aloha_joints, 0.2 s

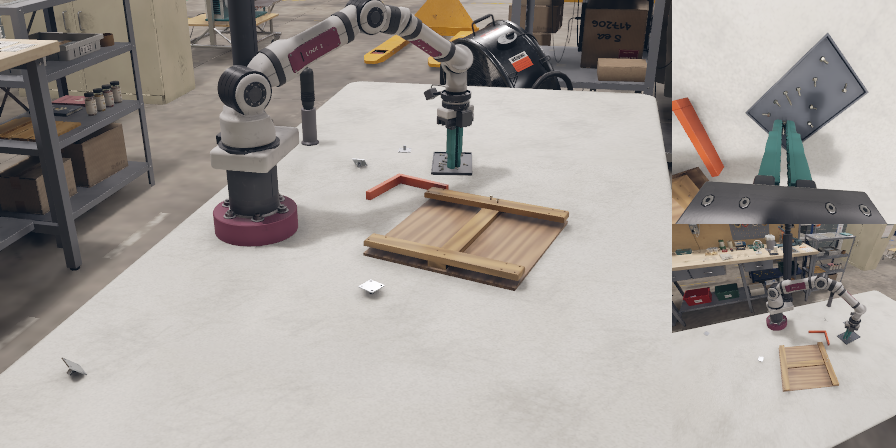R joints -52 64 59 -18 66 72, 329 418 781, 0 0 -100, 63 78 0, 6. Camera 624 -1317 1419, -30 86 -41, 95 31 -4
[-0.903, 1.121, 1.035, -0.321, 1.160, 1.262, 0.08]

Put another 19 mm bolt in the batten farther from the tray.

[-0.903, 1.125, 1.041, -0.313, 1.143, 1.258, 0.00]
